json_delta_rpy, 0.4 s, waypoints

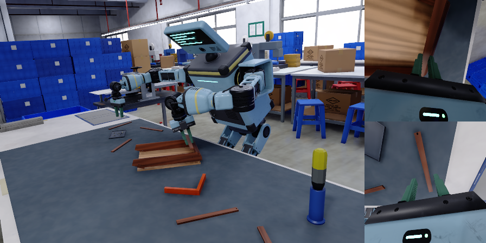R 456 -641 78, 0 0 -100, 23 -97 0, 42. L 464 175 80, -22 13 -97, -83 49 26, 15. Base. Camera 1189 1143 513, -56 -78 -27, -80 60 -8

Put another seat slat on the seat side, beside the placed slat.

{"right": {"position": {"x": -1.1, "y": -0.7, "z": -29.9}, "grip": 0.26}, "left": {"position": {"x": 1.7, "y": 4.0, "z": -7.2}, "rotation": {"roll": 0.0, "pitch": 0.0, "yaw": 0.5}, "grip": 0.07}}
